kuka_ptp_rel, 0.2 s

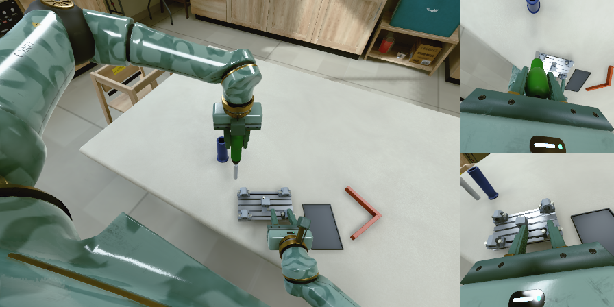R joints 25 14 -81 77 -33 -43 -81, 418 43 61, 77 44 -47, 50 -86 1, 39. L joints 92 44 -108 102 -119 86 64, 448 221 257, 0 0 -100, 51 -86 0, 36. Torso joints 449. Base. Camera 98 38 719, 53 31 -79, 50 -87 0

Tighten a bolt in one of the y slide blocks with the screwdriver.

L: GRIP(26.0)
